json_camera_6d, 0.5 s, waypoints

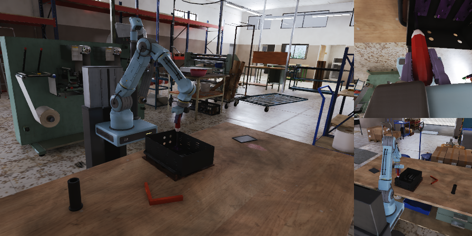R 11 10 1302, -22 90 37, -51 22 -83, 27. Base. Camera 559, 4 -96 -28
{"arm": {"position": [0.011, 0.010, 1.302], "rotation": [0.834, 0.371, -0.408, -0.506, 0.220, -0.834], "gripper": 0.027}, "base": [0.000, 0.000, 0.000]}

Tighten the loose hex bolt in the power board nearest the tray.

{"arm": {"position": [0.014, 0.002, 1.255], "rotation": [0.833, 0.374, -0.408, -0.507, 0.219, -0.833], "gripper": 0.000}, "base": [0.000, 0.000, 0.000]}
